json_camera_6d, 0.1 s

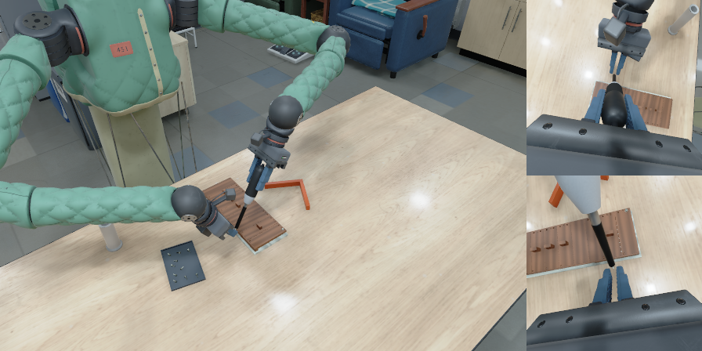R -92 156 1143, 43 43 80, 62 50 -60, 10. L -21 19 1103, -38 87 33, -61 -50 62, 32. Base. Camera 1693, -2 -76 -65
{"right": {"position": [-0.092, 0.156, 1.143], "rotation": [0.656, -0.753, 0.049, 0.620, 0.501, -0.604], "gripper": 0.010}, "left": {"position": [-0.021, 0.019, 1.103], "rotation": [-0.697, -0.032, -0.716, -0.610, -0.499, 0.616], "gripper": 0.032}, "base": [0.000, 0.000, 0.000]}

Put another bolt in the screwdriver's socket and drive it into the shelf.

{"right": {"position": [-0.096, 0.158, 1.142], "rotation": [0.684, -0.729, 0.033, 0.592, 0.528, -0.609], "gripper": 0.015}, "left": {"position": [-0.021, 0.018, 1.102], "rotation": [-0.697, -0.034, -0.717, -0.610, -0.498, 0.617], "gripper": 0.000}, "base": [0.000, 0.000, 0.000]}
